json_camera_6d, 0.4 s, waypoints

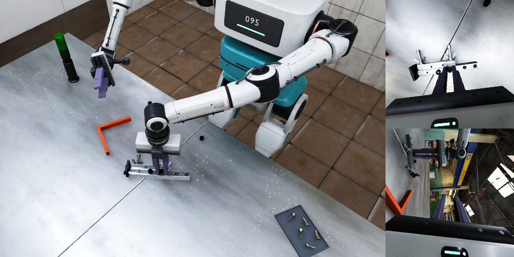R -318 -130 1141, 12 63 -77, -20 -74 -64, 26. L -103 136 1098, -1 65 76, 100 6 -3, 15. Base. Camera 1723, 1 -65 -76
{"right": {"position": [-0.318, -0.130, 1.141], "rotation": [0.973, -0.229, -0.035, -0.198, -0.742, -0.640], "gripper": 0.026}, "left": {"position": [-0.103, 0.136, 1.098], "rotation": [0.065, -0.759, 0.648, 0.998, 0.056, -0.033], "gripper": 0.015}, "base": [0.000, 0.000, 0.000]}

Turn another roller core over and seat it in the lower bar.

{"right": {"position": [-0.318, -0.130, 1.141], "rotation": [0.973, -0.229, -0.035, -0.198, -0.742, -0.640], "gripper": 0.026}, "left": {"position": [-0.103, 0.136, 1.098], "rotation": [0.065, -0.759, 0.648, 0.998, 0.056, -0.034], "gripper": 0.026}, "base": [0.000, 0.000, 0.000]}
